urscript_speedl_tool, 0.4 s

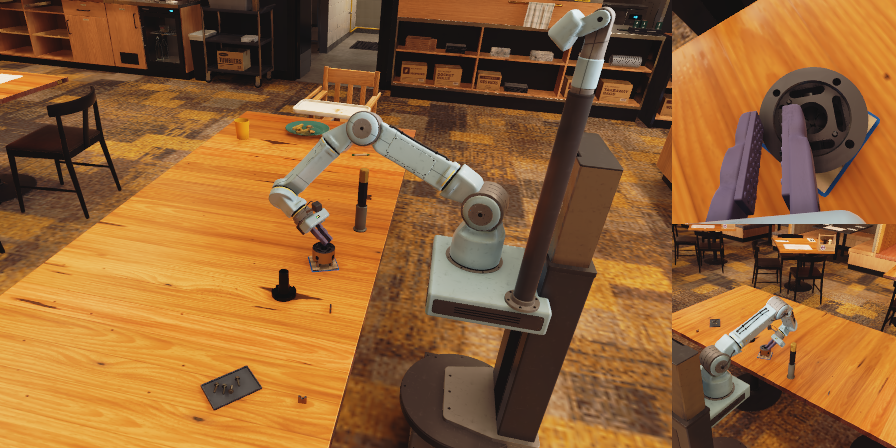R 0 807 1316, 69 57 -45, -55 1 -83, 15. Base. Camera 881, 2 49 87, 100 -4 0

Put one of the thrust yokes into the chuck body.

speedl(in_tool([0.000, 0.000, 0.000, 0.00, 0.00, 0.00]), a=5)
rq_move(198)
set_base([0.000, 0.000, 0.000])
